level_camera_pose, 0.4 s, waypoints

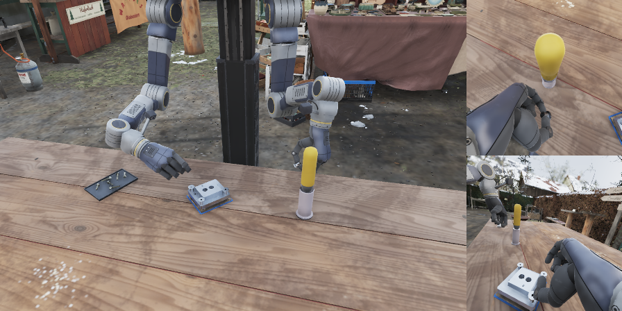R -159 555 791, 65 76 4, 54 -41 -74, 16, tips 17 26 106, 17 68 107, 6 44 74, -10 41 66, -21 39 59. L 170 553 802, -58 78 22, -49 -55 68, 1, tips 18 -34 106, 19 -56 108, 6 -44 65, -10 -42 57, -21 -41 52. Base. Camera 662, -2 54 84, 100 4 0
R460639448565576504554459426016t500500500i500500500m500500500r500500500l500500500 L542638450442578522451445568001t500500500i500500500m500500500r500500500l500500500 B500500500

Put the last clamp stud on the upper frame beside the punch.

R454635455589546495520452415016t499500500i500501500r500501500 L507634460418549528471421554000t500497499i501504498l500501501
